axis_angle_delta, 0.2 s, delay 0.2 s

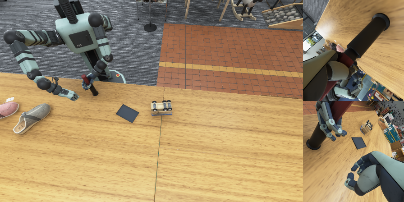R 568 -175 127, 0 0 -100, 50 87 0, 0, tips 15 30 90, 15 49 91, 5 37 62, -8 34 55. L 524 -73 133, 80 -50 -32, 59 74 33, 0, tips 16 -50 100, 18 -66 105, 4 -36 103, -10 -51 102. Base. Camera 1245 128 983, -45 18 -87, 40 92 -1

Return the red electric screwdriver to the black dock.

right position: 0.0 0.0 0.0; gripper: 0.0; thumb: 0.0 0.0 0.0; index: 0.0 0.0 0.0; middle: 0.0 0.0 0.0; ring: 0.0 0.0 0.0
left position: 0.1 0.1 0.0; rotation: 0.76 0.41 -0.51 0.1; gripper: 3.5; thumb: -0.3 3.1 0.4; index: 0.0 -1.6 0.0; middle: -0.1 -2.5 0.1; ring: 0.0 -1.2 0.0
base: 0.0 0.0 0.0
